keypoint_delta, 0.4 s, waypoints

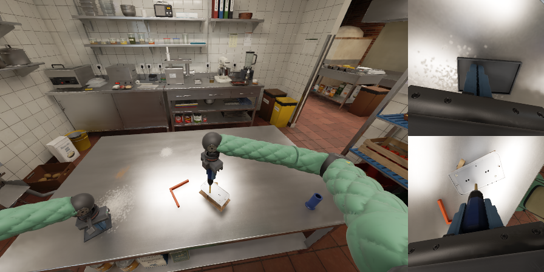R 37 561 453, 0 100 0, 60 0 -80, 32. L -501 758 292, 0 100 1, -90 0 -43, 2. Camera 1533, 0 58 82, 100 0 0

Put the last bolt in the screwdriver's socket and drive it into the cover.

R502504500504500492491501507 L500500501504500501496500497
